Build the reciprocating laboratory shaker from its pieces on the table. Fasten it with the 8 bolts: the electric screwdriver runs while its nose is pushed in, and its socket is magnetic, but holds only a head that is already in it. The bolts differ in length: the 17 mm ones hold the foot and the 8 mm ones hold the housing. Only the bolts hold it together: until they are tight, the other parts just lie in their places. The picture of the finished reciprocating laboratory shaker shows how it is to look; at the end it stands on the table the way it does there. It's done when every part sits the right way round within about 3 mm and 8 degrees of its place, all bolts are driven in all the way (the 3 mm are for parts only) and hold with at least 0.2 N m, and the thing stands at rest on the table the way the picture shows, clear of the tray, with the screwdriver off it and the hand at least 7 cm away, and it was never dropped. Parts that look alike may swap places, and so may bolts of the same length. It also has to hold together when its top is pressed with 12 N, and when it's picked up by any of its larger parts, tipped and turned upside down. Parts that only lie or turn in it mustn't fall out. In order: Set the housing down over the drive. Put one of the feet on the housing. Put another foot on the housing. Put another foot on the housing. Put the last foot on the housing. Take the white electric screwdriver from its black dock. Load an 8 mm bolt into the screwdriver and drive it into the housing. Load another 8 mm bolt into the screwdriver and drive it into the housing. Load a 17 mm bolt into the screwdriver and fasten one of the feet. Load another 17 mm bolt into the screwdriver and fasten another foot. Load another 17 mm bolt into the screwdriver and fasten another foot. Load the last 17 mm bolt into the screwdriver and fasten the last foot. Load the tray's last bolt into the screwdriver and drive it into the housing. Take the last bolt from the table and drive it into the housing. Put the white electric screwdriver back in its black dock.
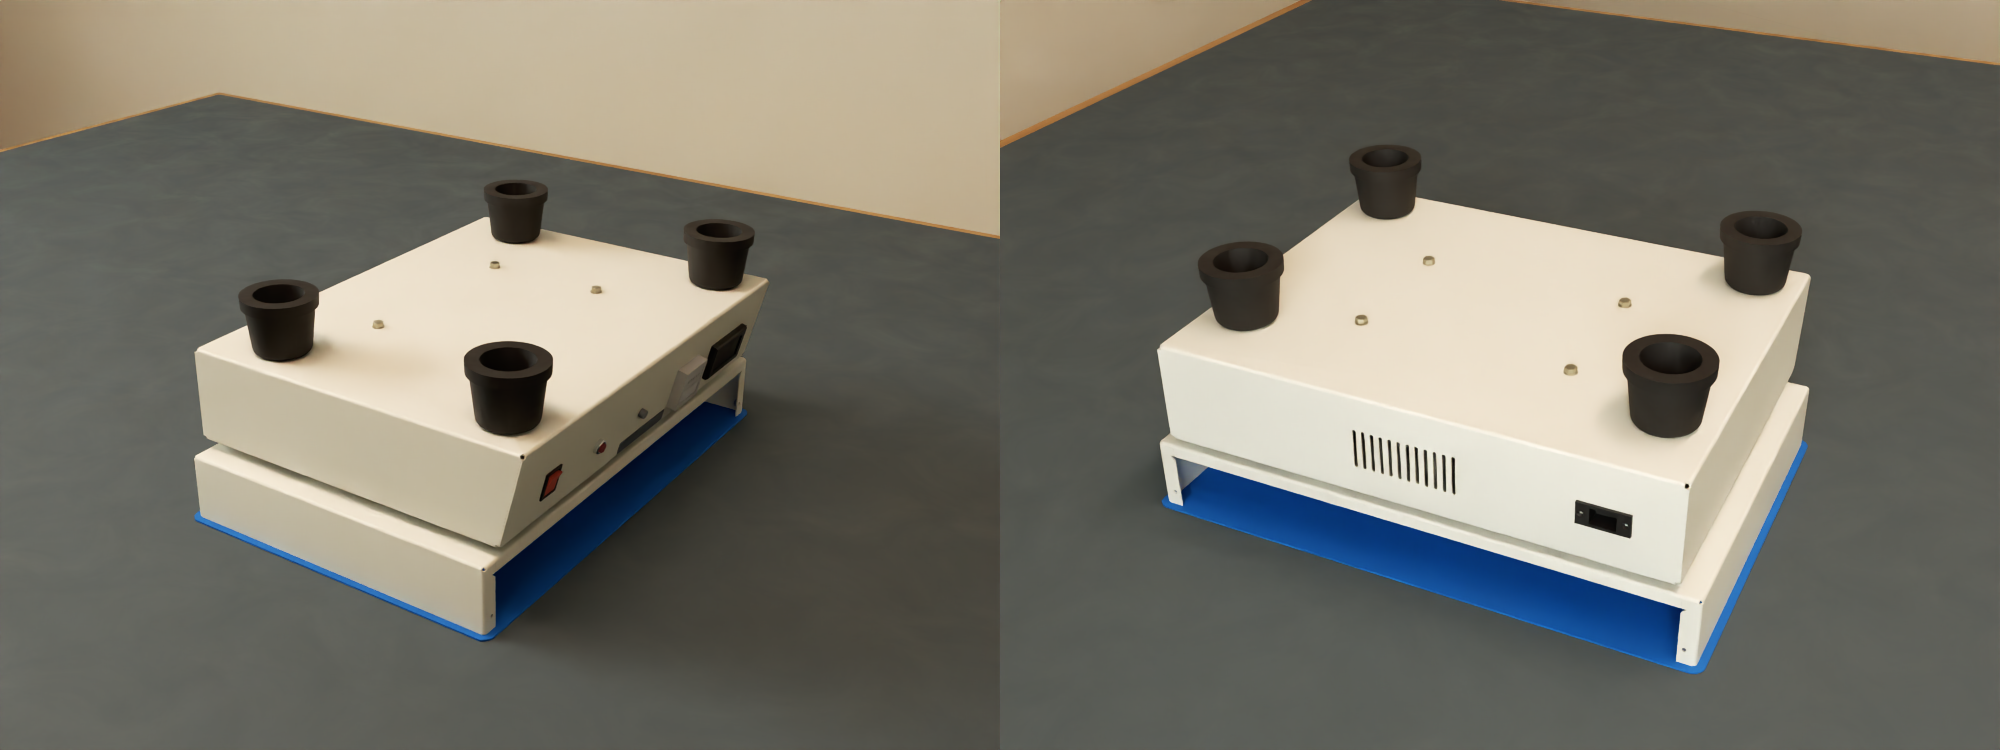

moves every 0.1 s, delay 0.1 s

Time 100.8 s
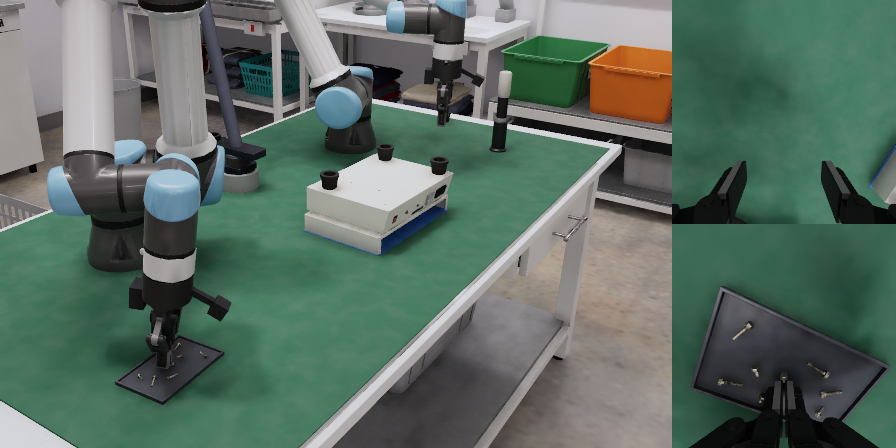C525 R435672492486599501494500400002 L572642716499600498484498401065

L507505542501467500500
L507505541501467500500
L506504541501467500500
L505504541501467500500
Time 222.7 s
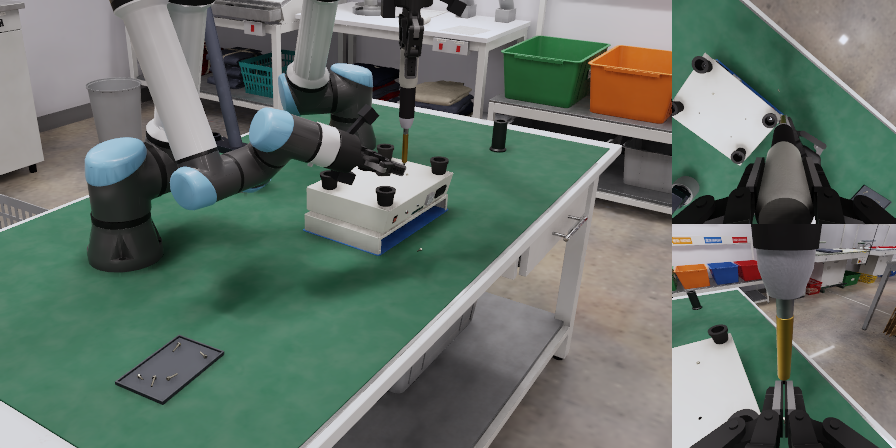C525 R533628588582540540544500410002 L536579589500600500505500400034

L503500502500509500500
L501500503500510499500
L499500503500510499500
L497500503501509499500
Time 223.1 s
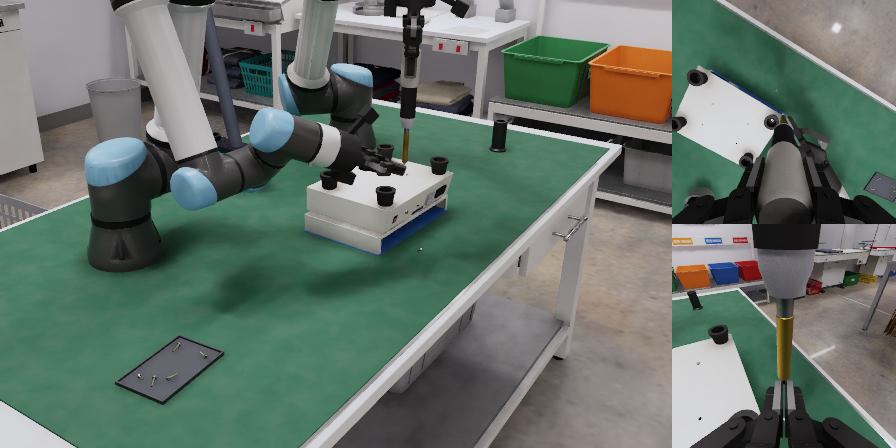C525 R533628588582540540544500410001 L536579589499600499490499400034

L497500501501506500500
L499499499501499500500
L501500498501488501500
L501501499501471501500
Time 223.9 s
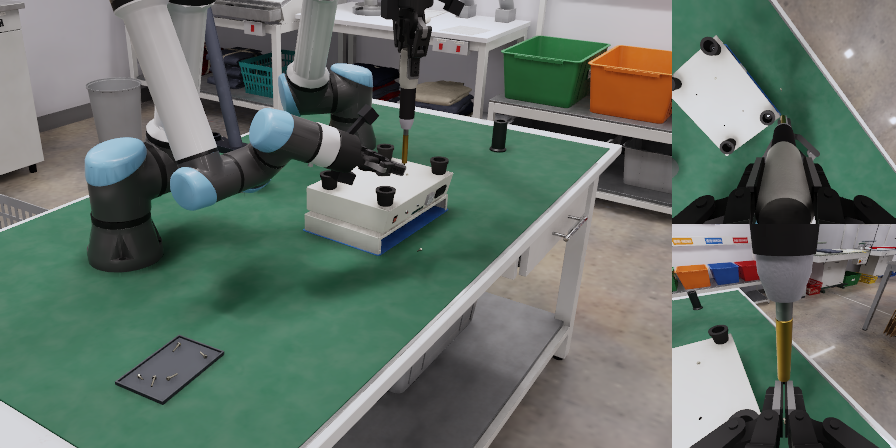C525 R533628588582540540544500410002 L536579589500600499537499407034

L500500500500457500500
L500501500500476500500
L500502500500496500500
L500502500500505500500
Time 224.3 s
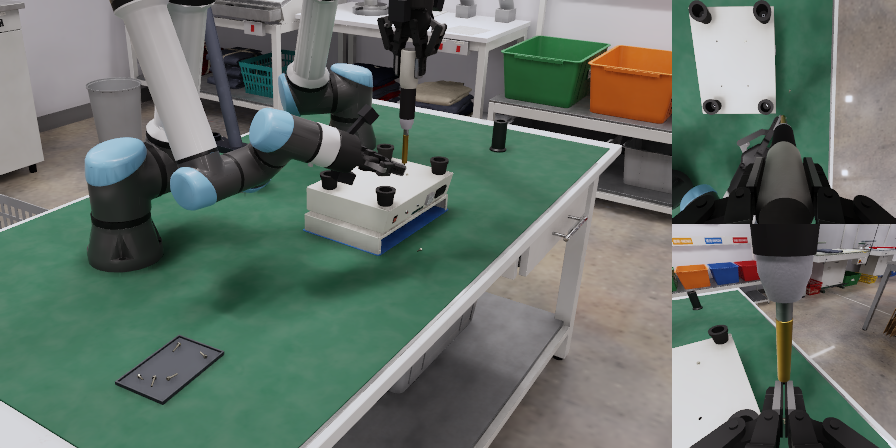C525 R533628588582540540544500410002 L536579589501600500581499441034

hold
L500502500500502500500
hold
L500501500
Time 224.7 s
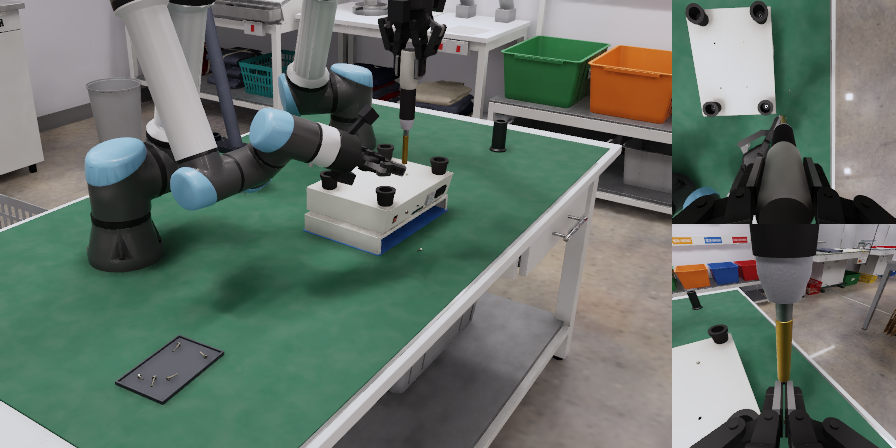C525 R533628588582540540544500410002 L536580589501600500578499438034

hold
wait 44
R499499500500500500514
hold
hold
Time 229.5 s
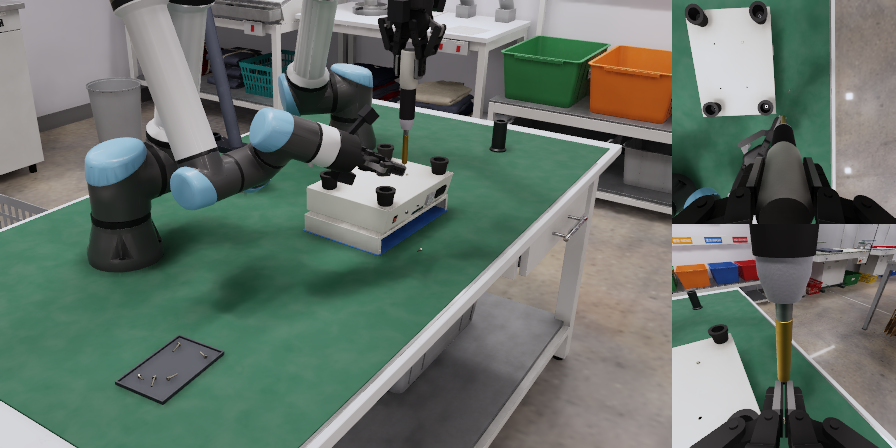C525 R533628588582540540544500410007 L536580589501600500578499437034

hold
hold
hold
R499499499
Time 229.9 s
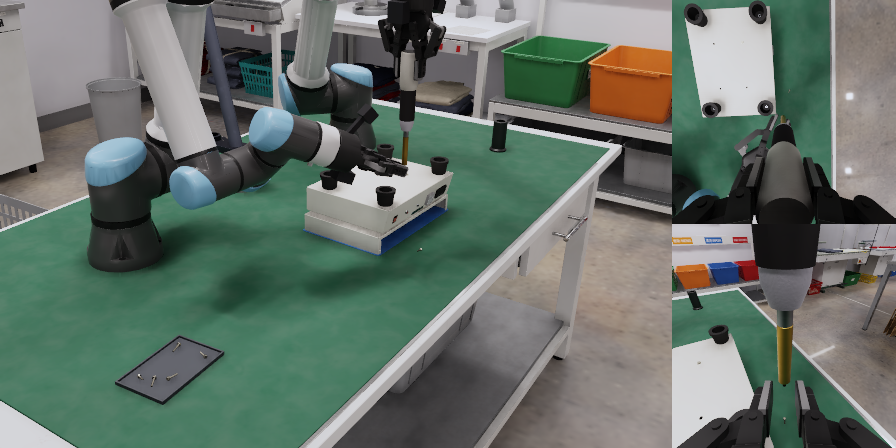C525 R533627588582540540544500410020 L536580589501600500578499437034

R495497497
R490496494
R485495490501501502500
R479495485502501505489 L499498500
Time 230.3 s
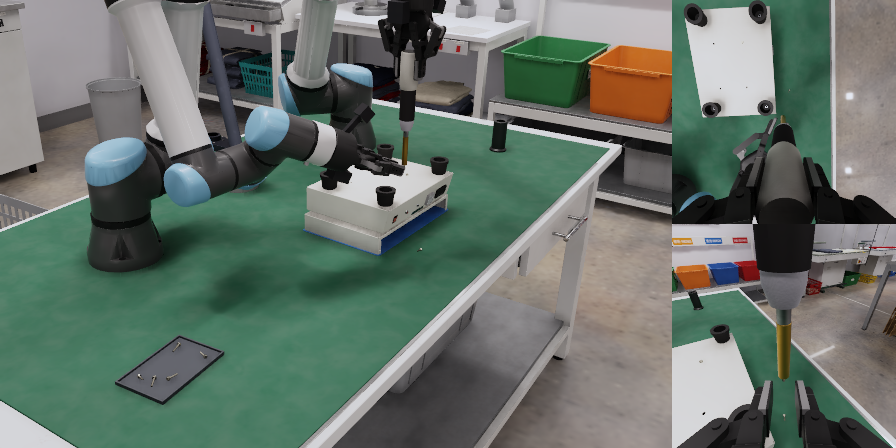C525 R530626586582540540544500410020 L536580589501600500578499437034

R474499478503503509500 L498496502
R471504472505505513500 L496495506500501500500
R470510467506506517500 L493496513500503500500
R470513464507508520500 L488502521500505500500
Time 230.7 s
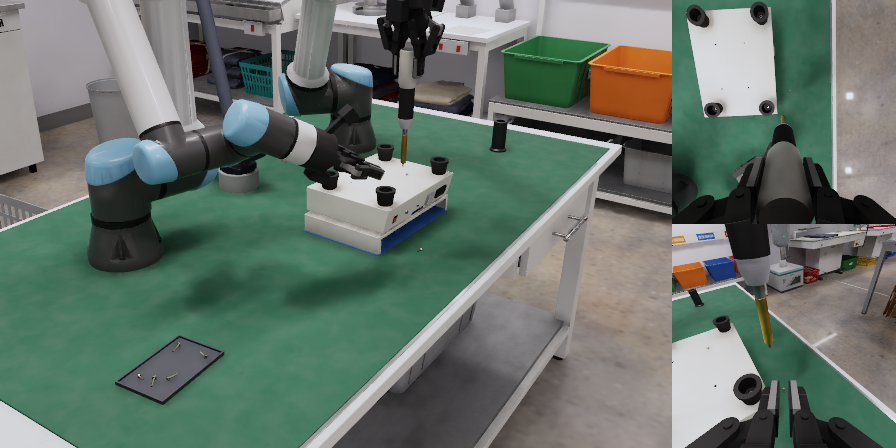C525 R520626577579547539539510409008 L535579590501600500577499437034

R469515463507509522500 L483508528500507500500
R468516463506510522500 L480513533500508500500
R469516463505510522500 L479514536500508500500
R470516463505511522500 L478515538500508500500
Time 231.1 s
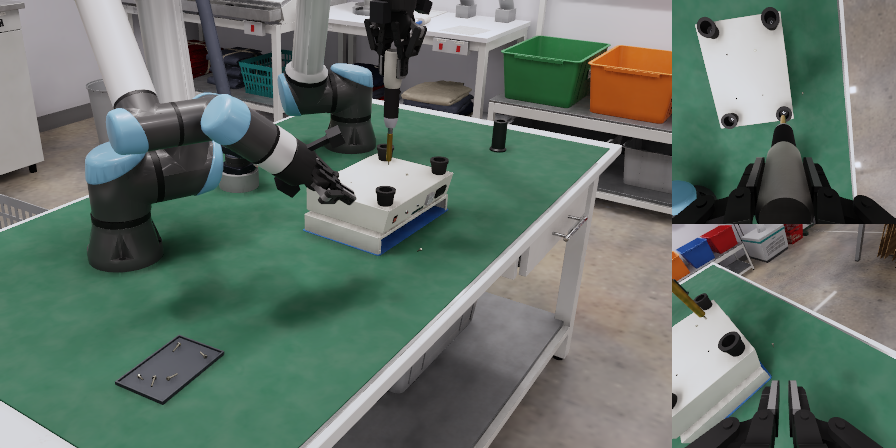C525 R506632561568563536522530407008 L528583602500600499571499429034

R469516463504512521500 L478516539501509499500
R467515462503512521500 L479516538501508499500
R467514462503513521500 L481516534500507500500
R468513462502514521500 L484517528500506501500
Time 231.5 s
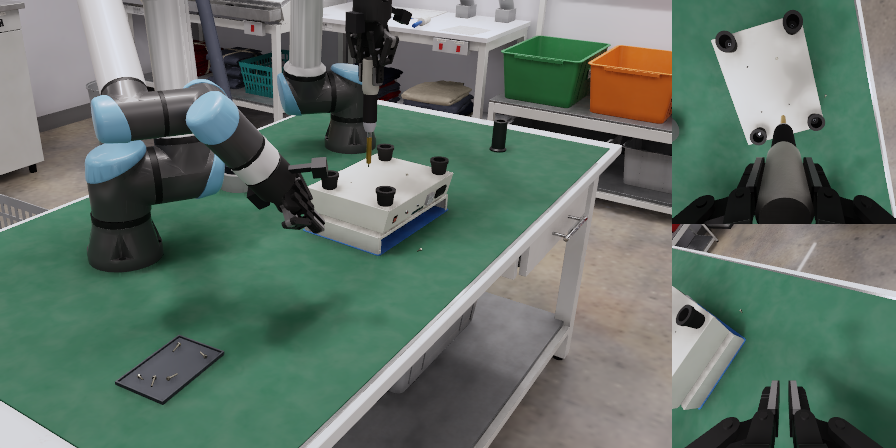C525 R492639545552579531496539408008 L518591618501600499561499421034

R468514462501514520500 L487516520501505500500
R468515462501515520500 L491512512501503500500
R468515462500515519500 L496508505
R468514461499515519500 L499504501
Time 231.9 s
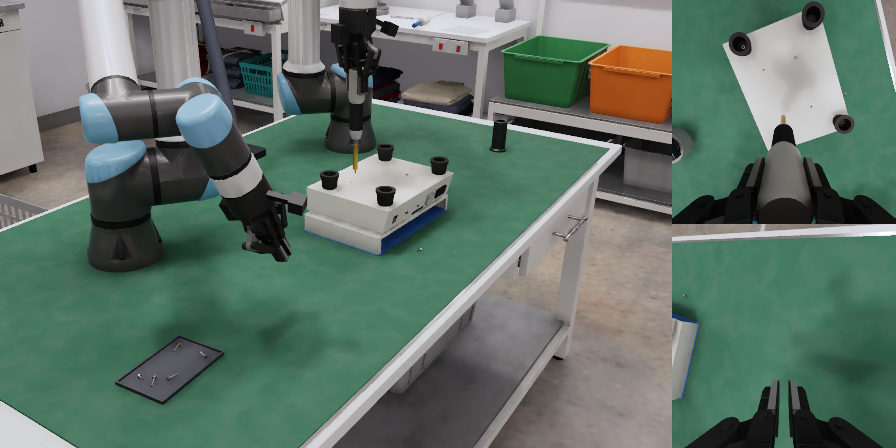C525 R478645529534591525465537414008 L513598628501600500555499417034

R467515461498516519500
R467515461497516519500
R468516462496516518500
R471515465496515517500
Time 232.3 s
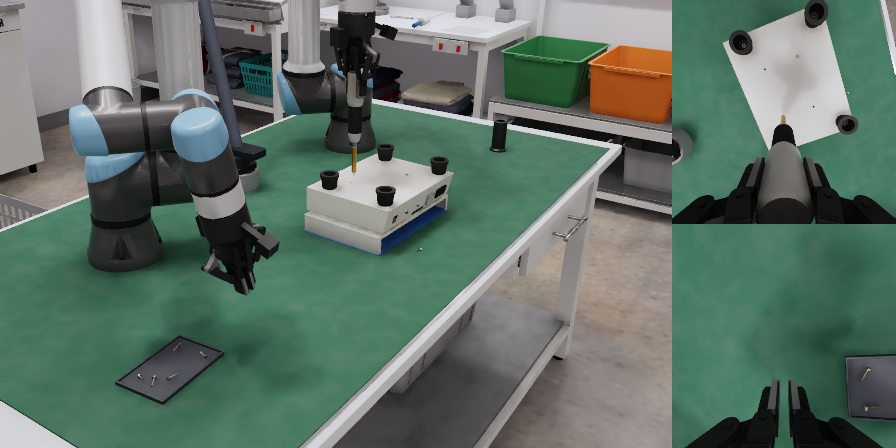C525 R464651512513597519438523425008 L512599628500600500555499417034

R474512468495513515500
R480508475495511511500
R486506482496508508500
R493504489498504505500
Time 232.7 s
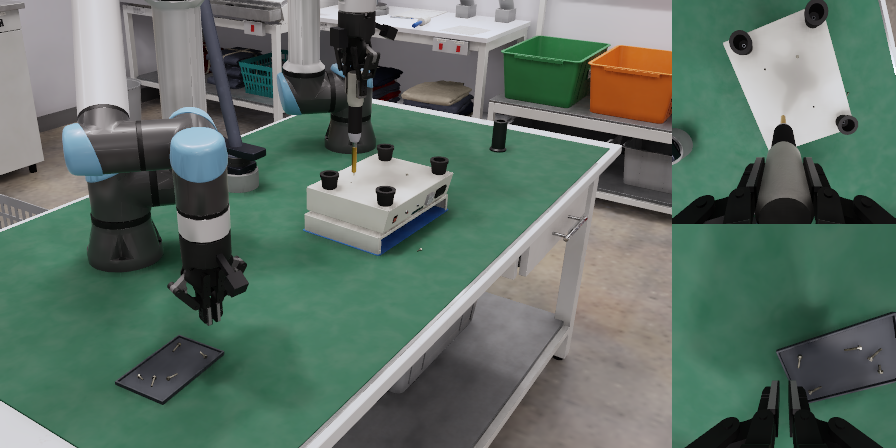C525 R453657499496599513422505438008 L512599628500600500555500417034

hold
R500500499499500501500
hold
R500500500
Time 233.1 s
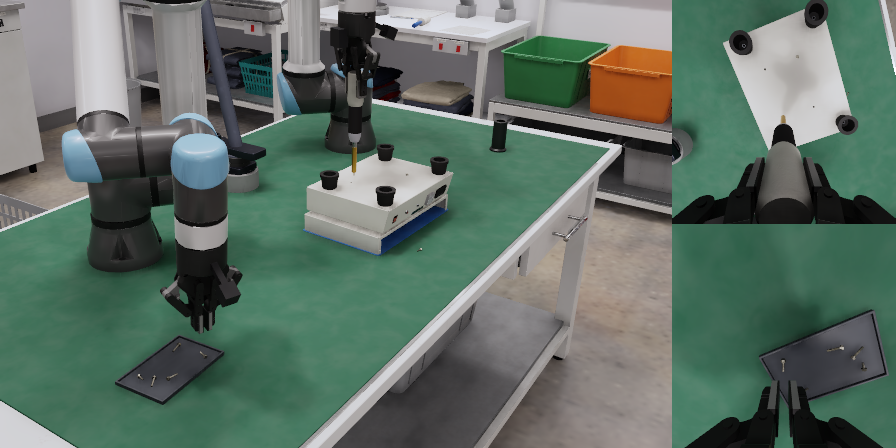C525 R451658496492599511420500441008 L512599628500600500555500417034

hold
hold
hold
hold
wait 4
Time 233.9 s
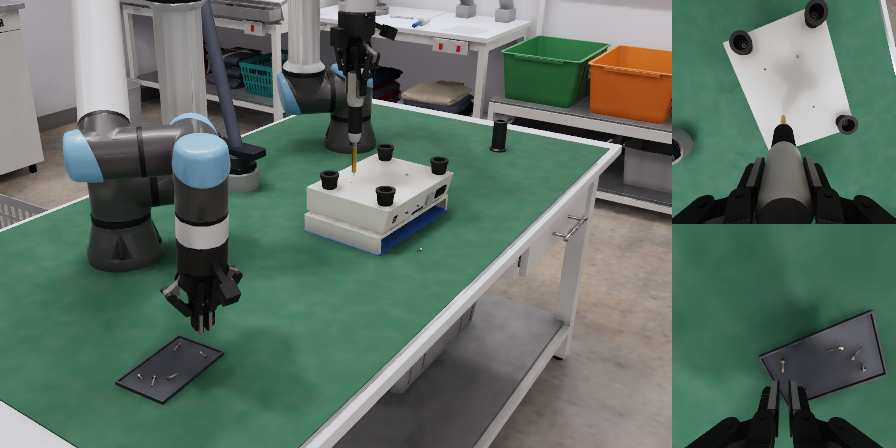C525 R451658496492599511420500441008 L512599628500600500555500417034

hold
hold
hold
hold
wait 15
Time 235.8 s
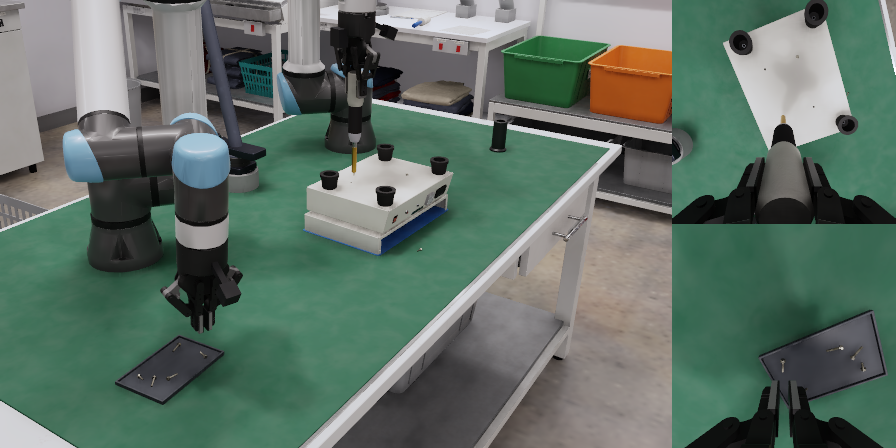C525 R451658496492599511420500441008 L512599628500600500555500417034

hold
R500502500 L500500500
R499507502 L498503498
R497513504 L497505497
R496519505 L497506498
R495523506 L498505499
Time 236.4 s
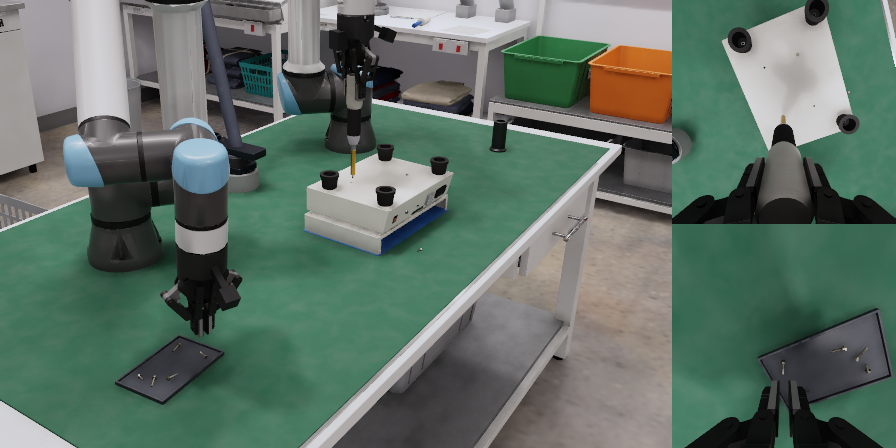C525 R450661497492599511420500441008 L512601627500600500555500417034

R495523507500499500500
R496518506
R498512503
R500507502
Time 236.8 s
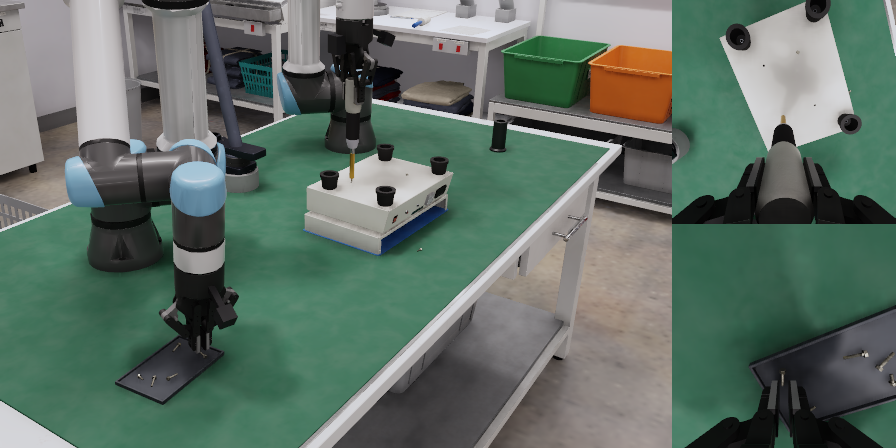C525 R448670500492599511420500440008 L511602627500600500555500417034

R501504501
R500503500
hold
hold
hold
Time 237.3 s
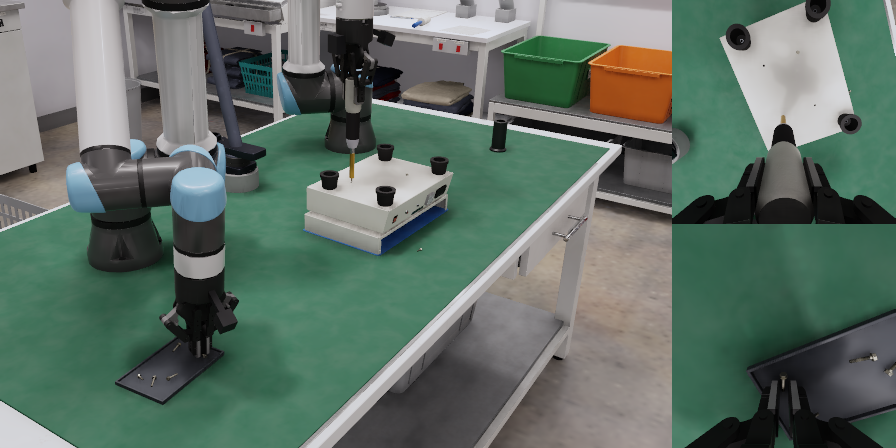C525 R448672500492599511420500440008 L511602627500600500555500417034

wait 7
R500503500500500500495
L499499499
hold
hold
L500501500
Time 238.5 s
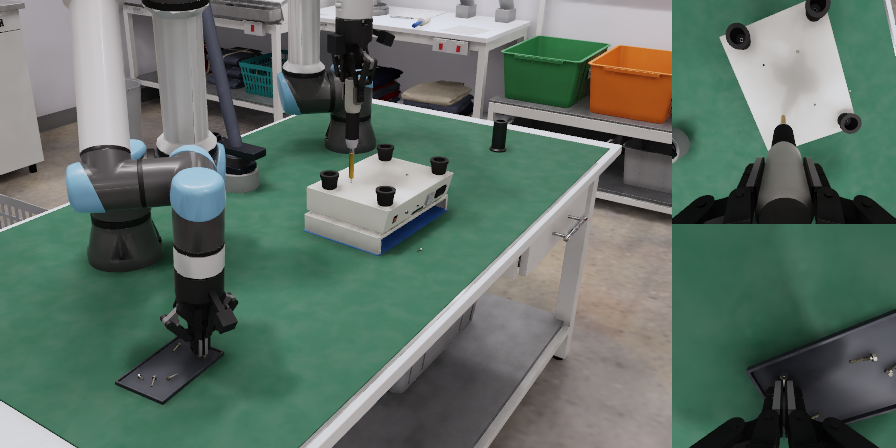C525 R448672500492599511420500440002 L511602627500600500555500417034

L500503500
L500503500
hold
hold
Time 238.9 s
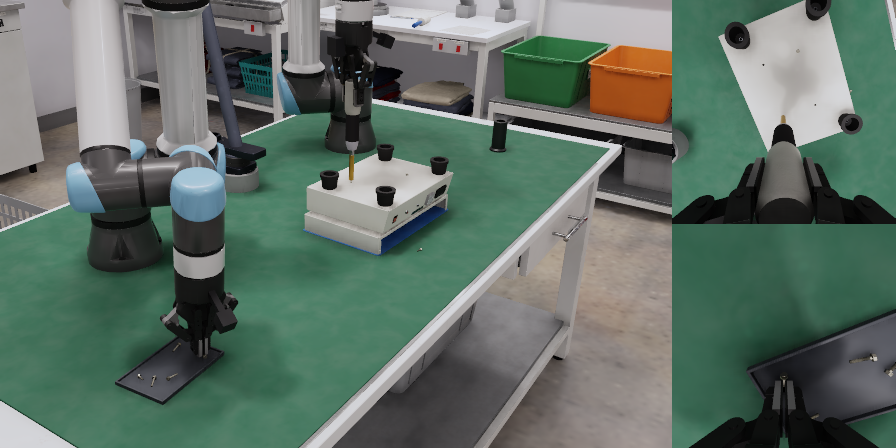C525 R448672500492599510420500440002 L511603627500600500555500417034

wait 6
L500501500
L500504500
L500506500
L500507500
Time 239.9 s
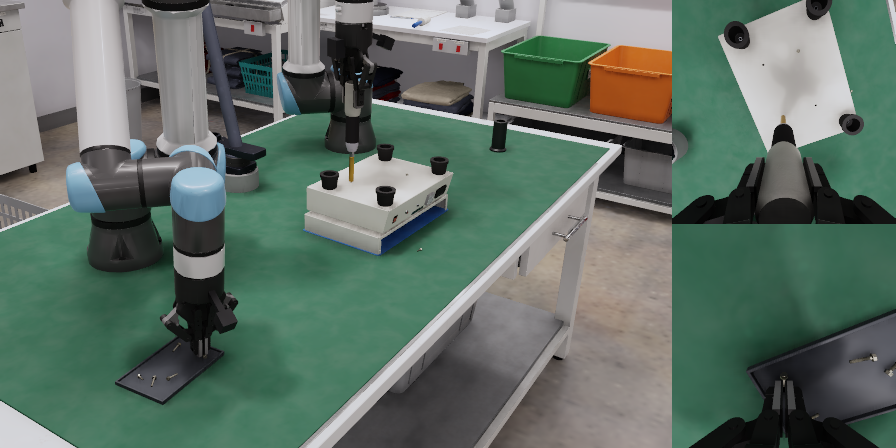C525 R448672500492599510420500440002 L511604627500600500555500417034

L500508500
hold
hold
hold
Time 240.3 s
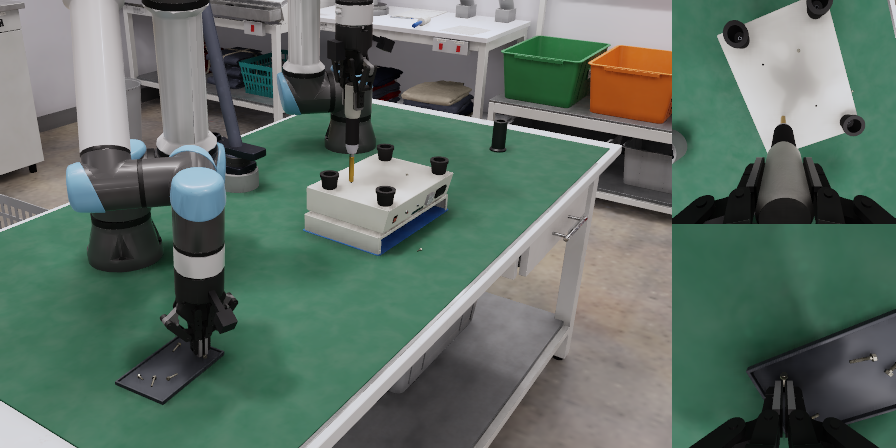C525 R448672500492599510420500440002 L511605627500600500555500417034

hold
L499506500
L499506500501500500500
hold
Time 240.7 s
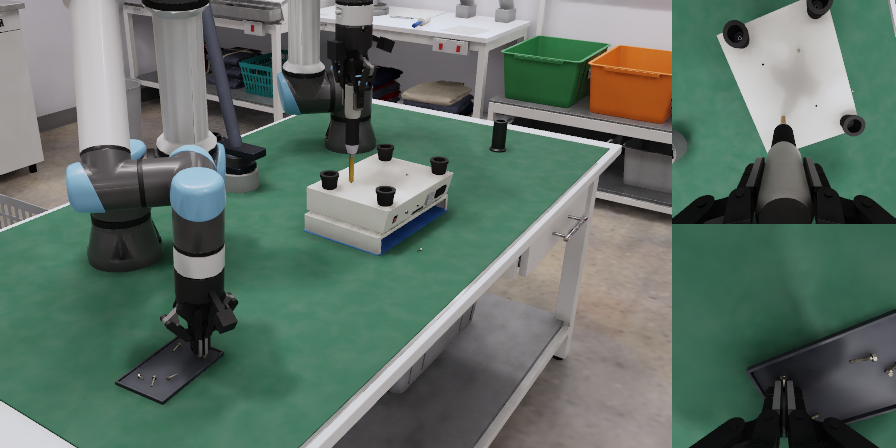C525 R448672500492599510420500440002 L511605627501600500555500417034

L500506501
L500507501
hold
hold
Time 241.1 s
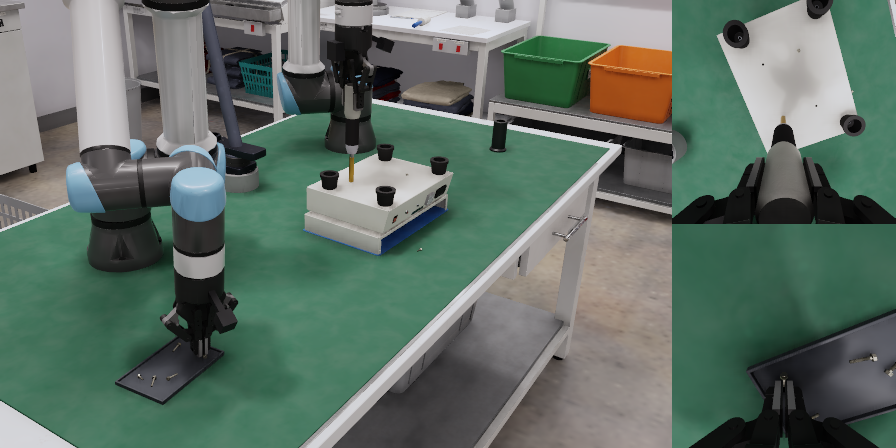C525 R448672500492599510420500440002 L511605627501600500555500417034

hold
hold
hold
hold
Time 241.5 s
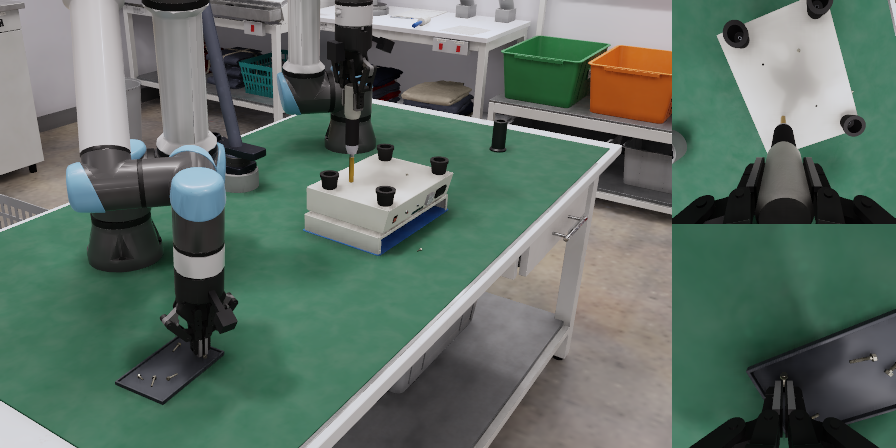C525 R448672500492599510420500440002 L511606627501600500555500417034

hold
L500507501
hold
hold
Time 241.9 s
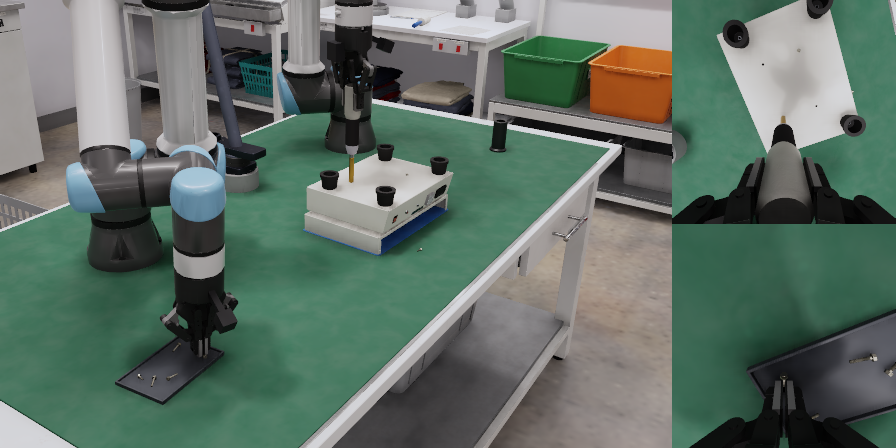C525 R448672500492599510420500440002 L511606627501600500555500417034

hold
hold
hold
hold
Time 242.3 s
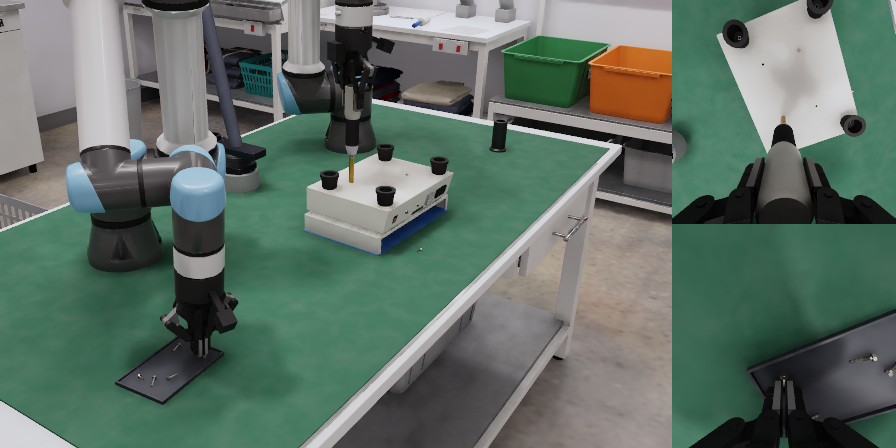C525 R448672500492599510420500440002 L511606627501600500555500417034

hold
L499507501
hold
hold
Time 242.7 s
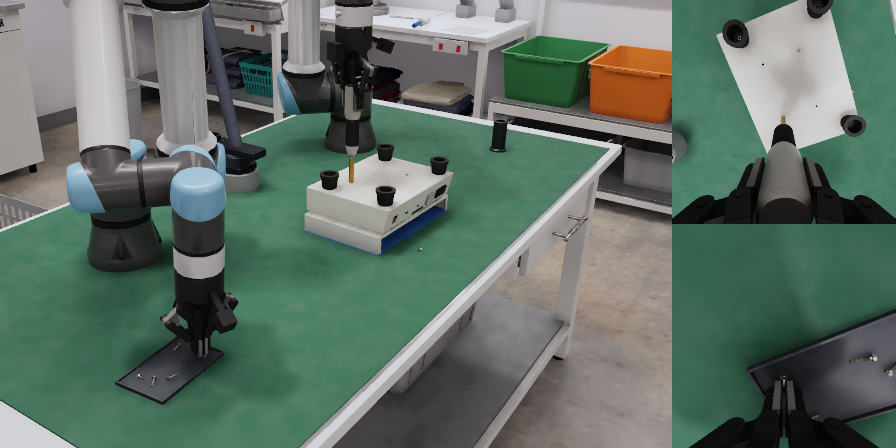C525 R448672500492599510420500440002 L511606627501600500555500417034

hold
hold
hold
L500507501501500500500
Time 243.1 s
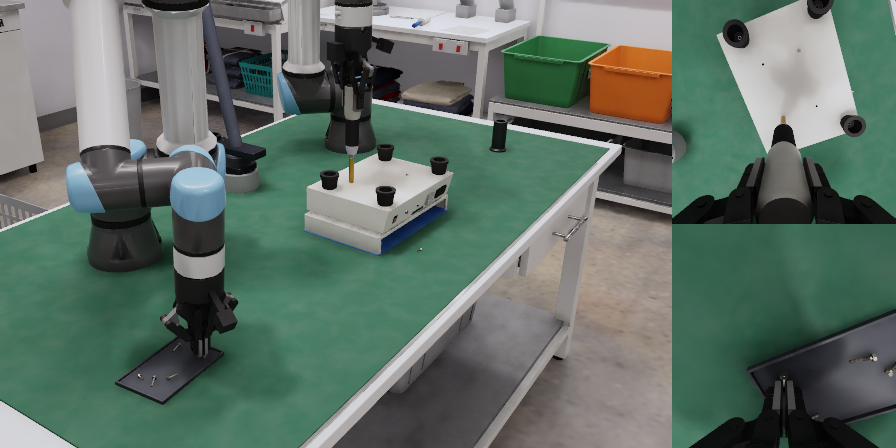C525 R448672500492599510420500440002 L511606627501600500555500417034

hold
hold
hold
hold
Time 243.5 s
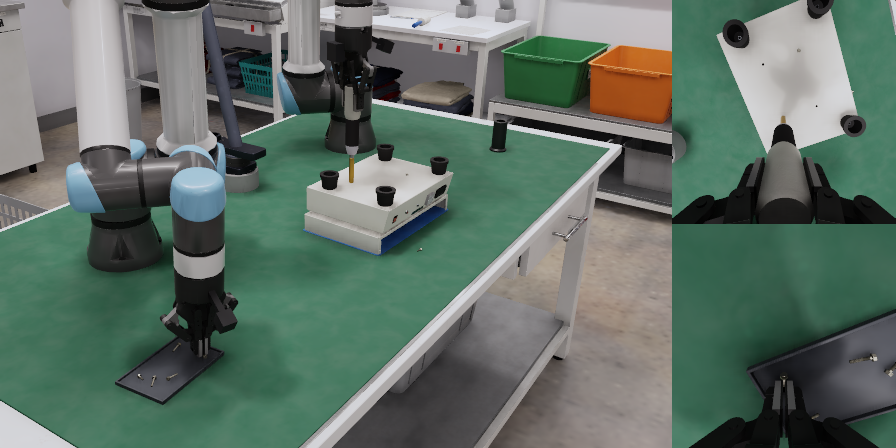C525 R448672500492599510420500440002 L511606627501600500555500417034

hold
hold
hold
hold
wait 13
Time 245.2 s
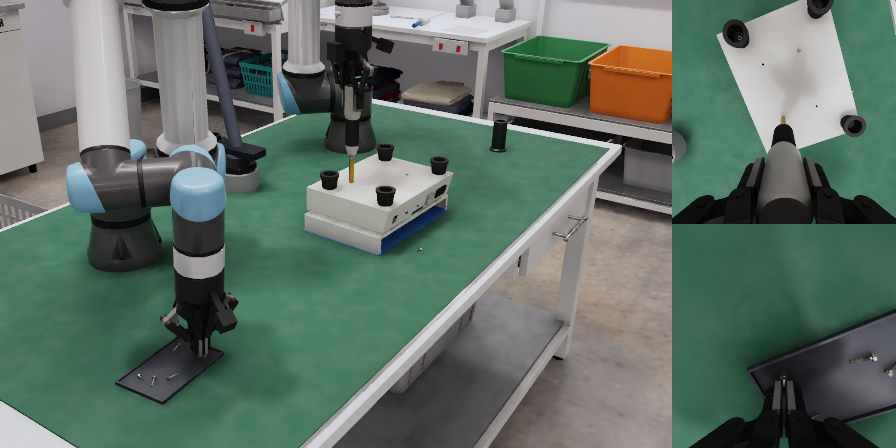C525 R448672500492599510420500440002 L511606627501600500555500417034

R500501500 L500505500
R500498500 L500504501
R500492500 L500499501
R502486501 L500492501
R507482503501498498500 L500484500
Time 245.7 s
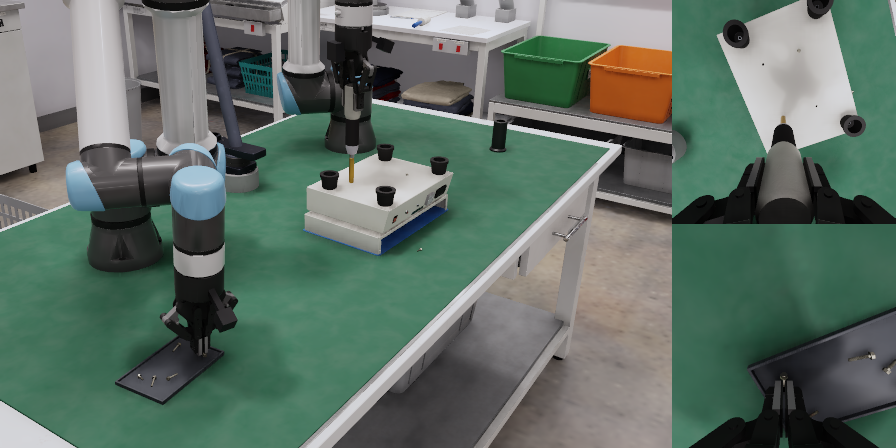C525 R448670500492599511420500440002 L511605627501600500555500417034

R515481506502496495500 L502474498
R525482510502494491500 L506469492500502500500
R535485514502491488500 L513470486500504500500
R542486517502489486500 L520473479500505500500
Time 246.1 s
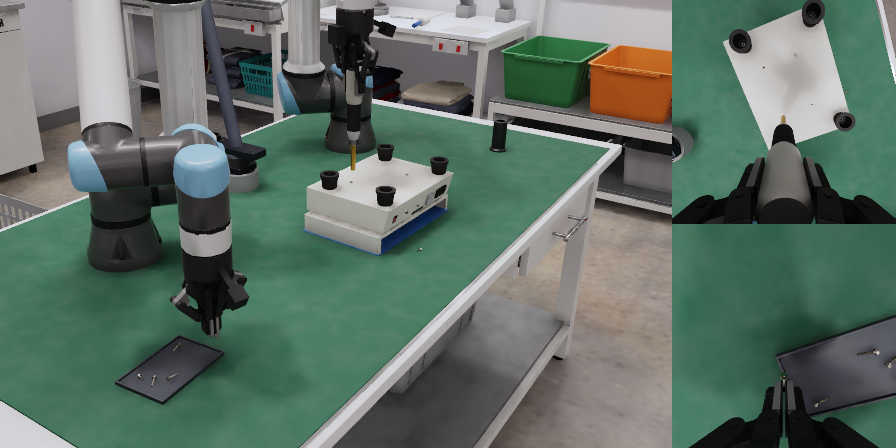C525 R455663503499599512424507436002 L512596626501600500554500416034

R546488519502489484500 L527476472500507500500
R547488519501489483500 L531479468500508500500
R546488518501488482500 L532480466500508500500
R546488518500488482500 L532480465500508500500
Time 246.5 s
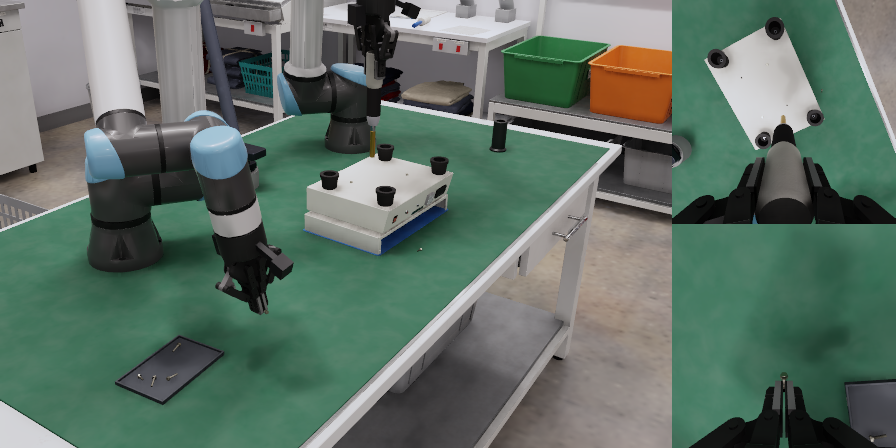C525 R474657511518597515439523424002 L523585614501600501546500411034

R547488519499489482500 L532481464500509500500
R546488519499489482500 L529483467499508500500
R546488519498489482500 L522488471500507500500
R545487520497490482500 L514493477500506500500
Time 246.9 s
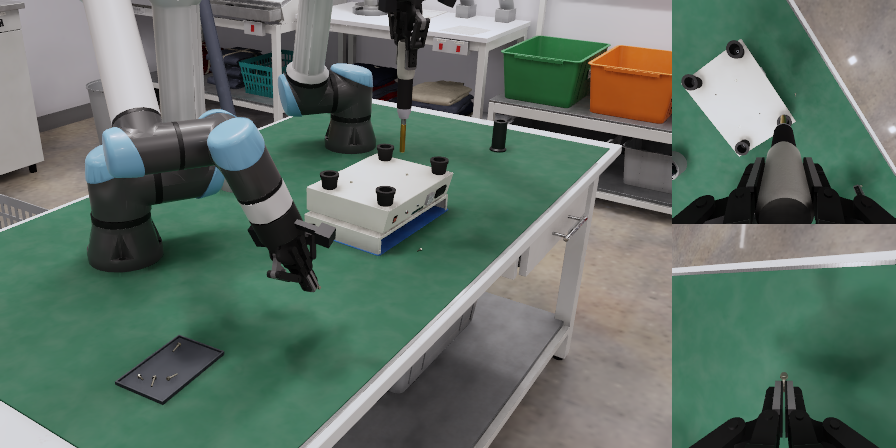C525 R494652519539590519460535415002 L537577599501600500534500406034

R543487522497490482500 L505498483500504500500
R539487526496490481500 L499500489
R531487531496490481500 L495502494
R523486537495491481500 L496502497
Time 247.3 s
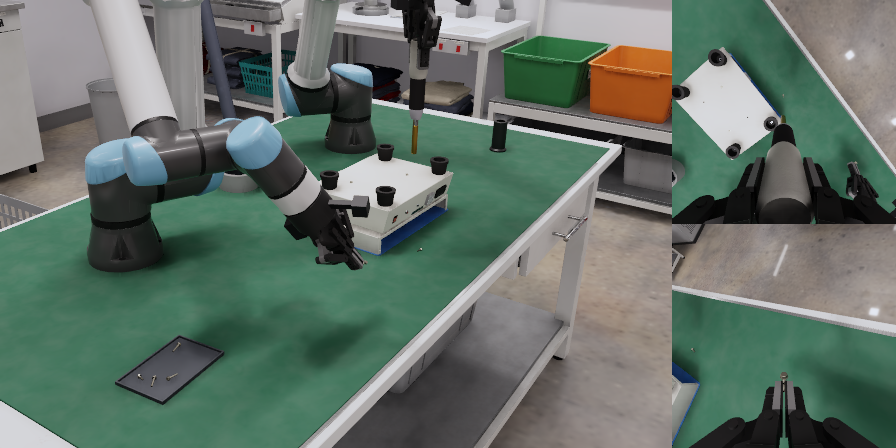C525 R513646529557579522483537409002 L540576591501600500528500404034

R515485542495492482500
R510485547494492482500
R508485547494492482500
R508485548494493481500
